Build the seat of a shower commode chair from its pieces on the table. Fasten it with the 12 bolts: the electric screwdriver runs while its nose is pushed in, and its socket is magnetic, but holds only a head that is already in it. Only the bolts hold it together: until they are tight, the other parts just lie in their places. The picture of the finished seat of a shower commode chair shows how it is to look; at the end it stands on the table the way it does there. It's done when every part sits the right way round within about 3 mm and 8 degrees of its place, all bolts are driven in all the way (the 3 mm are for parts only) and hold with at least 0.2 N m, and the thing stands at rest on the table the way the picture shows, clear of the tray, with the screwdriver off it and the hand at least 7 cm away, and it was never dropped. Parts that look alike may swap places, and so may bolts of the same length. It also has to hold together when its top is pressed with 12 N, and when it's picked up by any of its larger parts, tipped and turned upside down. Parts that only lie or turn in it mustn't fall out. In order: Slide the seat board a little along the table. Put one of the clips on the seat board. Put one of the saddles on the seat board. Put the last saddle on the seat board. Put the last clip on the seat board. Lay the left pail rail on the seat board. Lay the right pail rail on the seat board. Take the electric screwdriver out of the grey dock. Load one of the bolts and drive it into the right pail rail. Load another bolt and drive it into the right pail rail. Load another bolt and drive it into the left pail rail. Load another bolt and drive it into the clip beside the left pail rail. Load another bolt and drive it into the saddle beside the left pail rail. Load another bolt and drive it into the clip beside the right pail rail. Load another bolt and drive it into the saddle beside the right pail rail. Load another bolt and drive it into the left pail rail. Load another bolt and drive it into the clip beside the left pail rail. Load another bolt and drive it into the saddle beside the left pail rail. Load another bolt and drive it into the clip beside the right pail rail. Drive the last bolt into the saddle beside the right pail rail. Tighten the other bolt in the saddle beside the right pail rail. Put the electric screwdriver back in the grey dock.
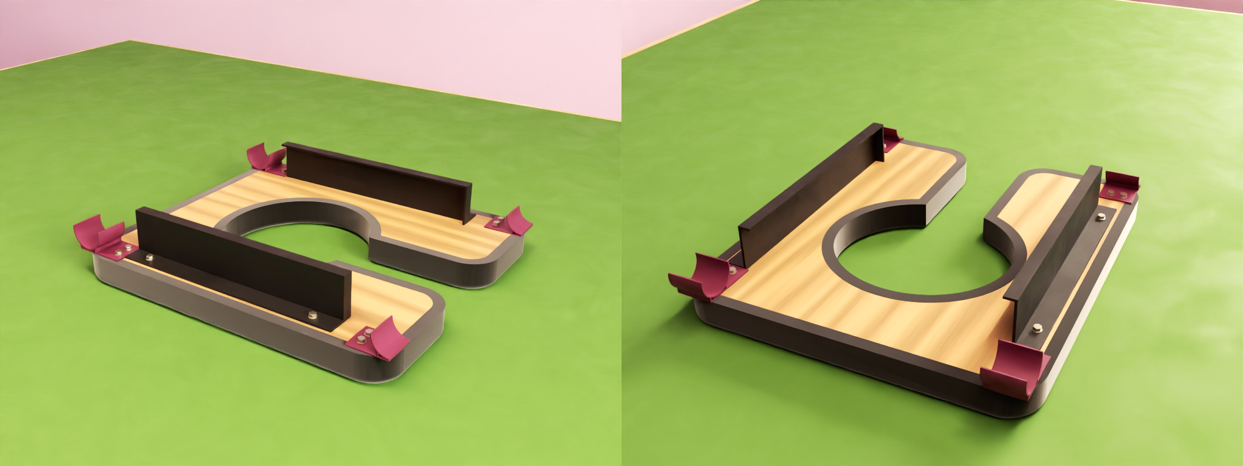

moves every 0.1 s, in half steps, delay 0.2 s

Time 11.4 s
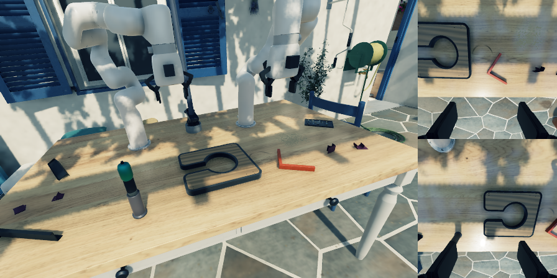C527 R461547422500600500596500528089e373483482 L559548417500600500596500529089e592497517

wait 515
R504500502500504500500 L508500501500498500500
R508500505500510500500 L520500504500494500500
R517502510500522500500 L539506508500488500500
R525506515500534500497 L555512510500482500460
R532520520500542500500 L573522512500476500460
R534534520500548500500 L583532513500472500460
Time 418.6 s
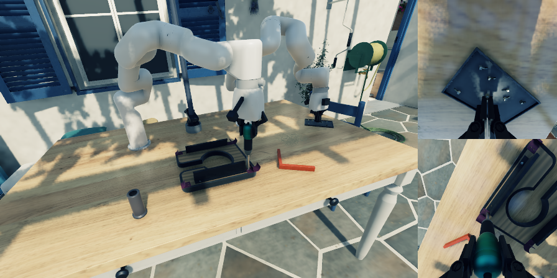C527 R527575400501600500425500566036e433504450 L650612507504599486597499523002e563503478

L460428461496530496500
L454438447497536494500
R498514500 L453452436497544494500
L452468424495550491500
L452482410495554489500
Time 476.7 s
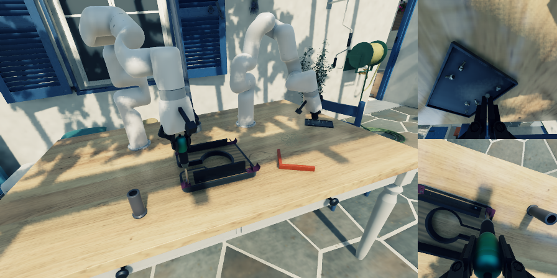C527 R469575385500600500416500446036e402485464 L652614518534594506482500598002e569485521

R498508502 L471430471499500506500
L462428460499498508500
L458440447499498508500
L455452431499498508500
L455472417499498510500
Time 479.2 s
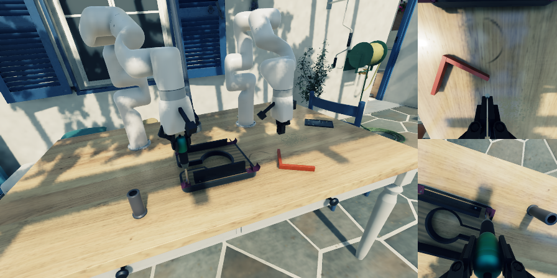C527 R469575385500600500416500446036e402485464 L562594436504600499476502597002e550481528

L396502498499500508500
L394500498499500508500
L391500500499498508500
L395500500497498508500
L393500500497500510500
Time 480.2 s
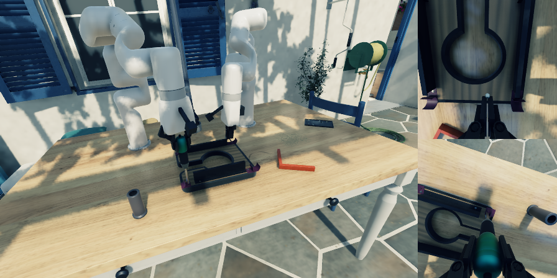C527 R469575385500600500416500446036e402485464 L507594434490599496474501596002e545482523

L396508480499498512500
L408516476499498510500
L417524473497498510500
L434536475
L456546481498500504500
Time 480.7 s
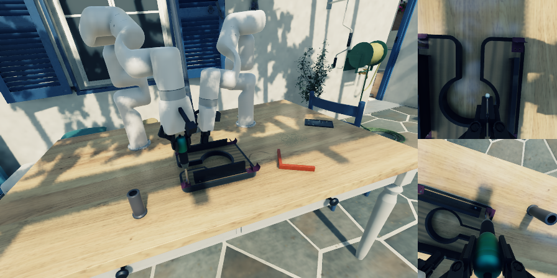C527 R469575385500600500416500446036e402485464 L481598429481598495472500596002e539485509

L477550485498500504500
L489554493
L498544496
L502534498
L504520498
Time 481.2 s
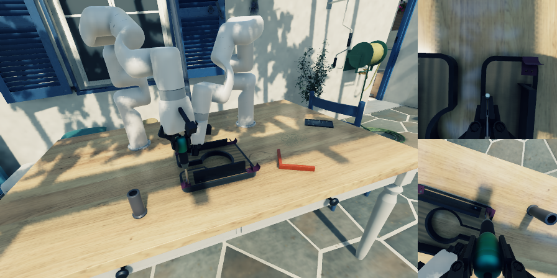C527 R469575385500600500416500446036e402485464 L474610426479597494472500596002e535490497

L504510500
hold
hold
L502504500
hold
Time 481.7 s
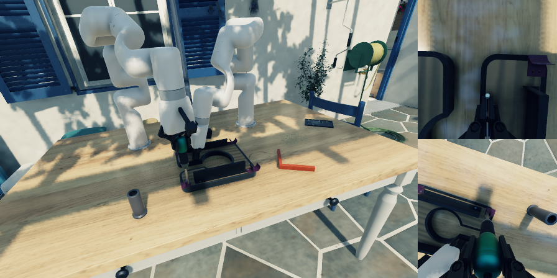C527 R469575385500600500416500446036e402485464 L474612426478597493472500596002e534490496

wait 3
R498506502
R498502500
R500500500
R500498500 L504506500
R500494500
R500490500
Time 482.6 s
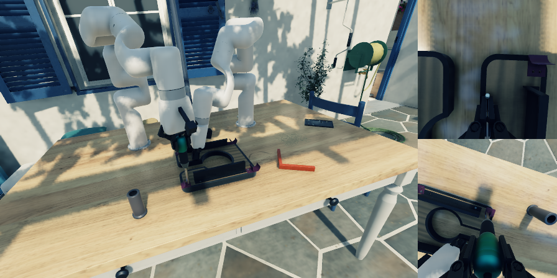C527 R469575385500600500416500446036e402485464 L474612426478597493472500596002e534490496

R500486500
R500484498
hold
R500496500
hold
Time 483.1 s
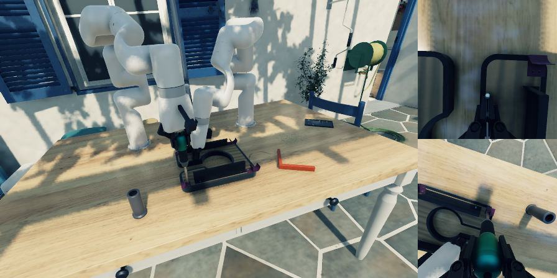C527 R469573385500600500416500446036e402485464 L474612426478597493472500596002e534490496

hold
hold
hold
hold
hold
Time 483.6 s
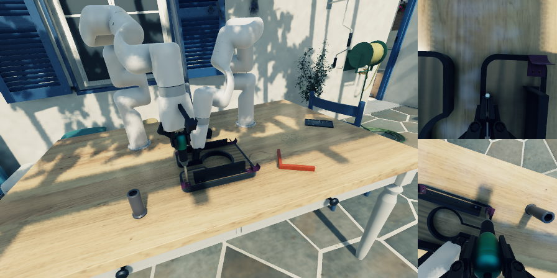C527 R469573385499600500416500446036e402485464 L474612426478597493472500596002e534490496

hold
hold
hold
hold
hold
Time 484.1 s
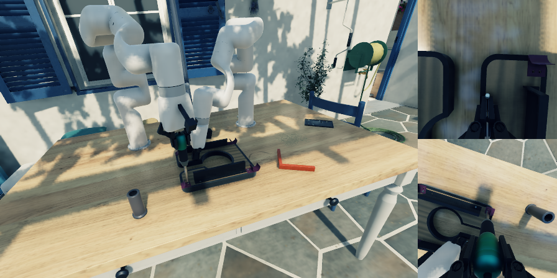C527 R469573385500600500416500446036e402485464 L474612426478597493472500596002e534490496

hold
hold
hold
hold
hold
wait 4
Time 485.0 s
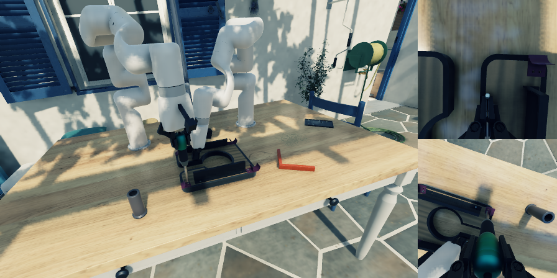C527 R469573385500600500416500446036e402485464 L474612426478597493472500596002e534490496

hold
hold
hold
hold
hold
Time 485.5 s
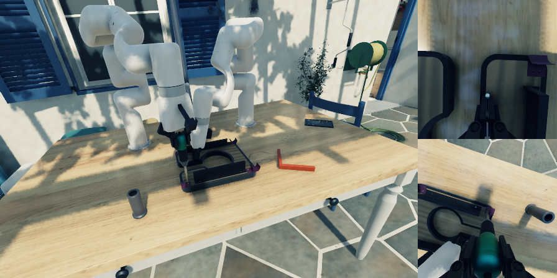C527 R469573385500600500416500446036e402485464 L474612426478597493472500596002e534490496

hold
hold
hold
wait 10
R500494500 L504502498
R500484498 L504496500
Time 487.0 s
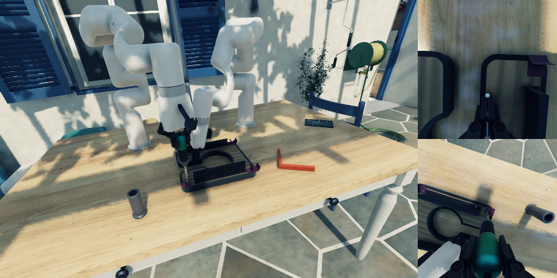C527 R469573385499600500416500446036e402485464 L474612426478597493472500596002e534490496

R502466496 L510484499500500502500
R505448494 L518468500497500506500
R514438500500498500500 L534458498497500512500
R527438509500496500500 L550456500496500518500
R546444523500494500500 L569458496493500525500
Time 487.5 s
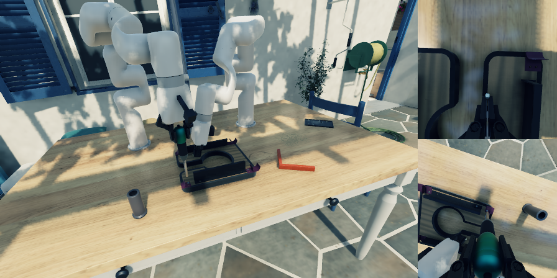C527 R470563384500600500416500446036e402484465 L478607426474596492472501596002e538487501

R561458535500492500500 L577466498493500529500
R571470546500488500500 L587476500493500529500
R582474555500486500500 L593482498492500531500
R588474556500486500500 L593488496492500533500
R588480558500486502500 L593490494490500535500
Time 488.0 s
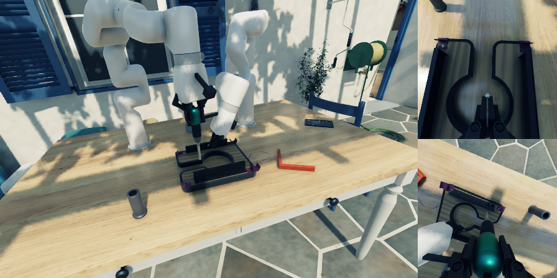C527 R487552394500600500421500439036e406485464 L500598425451586485471500596002e544483514

R586480558500486500500 L591492496490500533500
R586478558500486498500 L595492494490500533500
R584482556500488498500 L591494496492502533500
R583484553500488500500 L581494497493502529500
R575488551500488500500 L559496498496502522500
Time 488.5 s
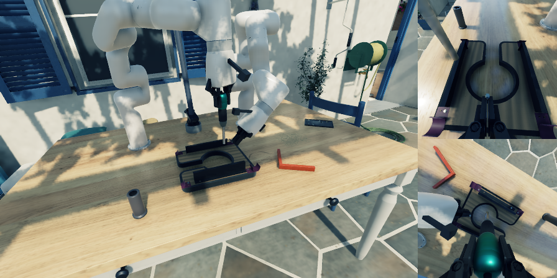C527 R513547412500600500430500428036e416490459 L526596424425563477471500596002e551483512

R566496543500490500500 L542498501496500516500
R558502537500490500500 L524500501499500510500
R547506531500492500500 L512502501500500504500
R534504522498494498500 L502500500
R521502512
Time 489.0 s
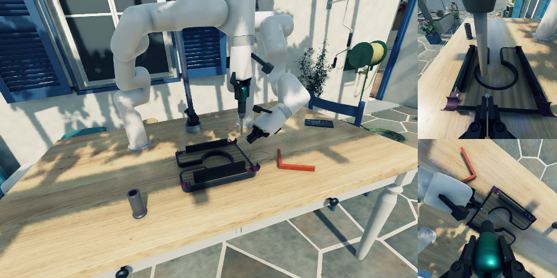C527 R527547421499600500436500423036e428497456 L534595424419554476471500596002e557485507

R513500506
hold
R500500500 L500500500
R498496500500500500500
hold
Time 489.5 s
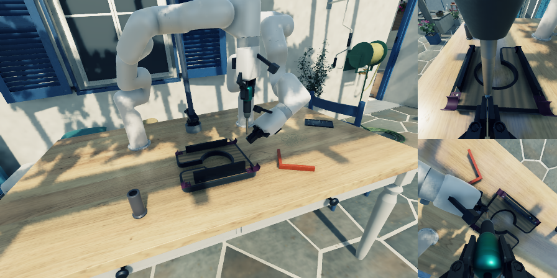C527 R531547423500600499437500422036e430499456 L534595424420554476471500596002e557485507

R500498500
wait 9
L500498500
L500492500
L500486500
L500484500
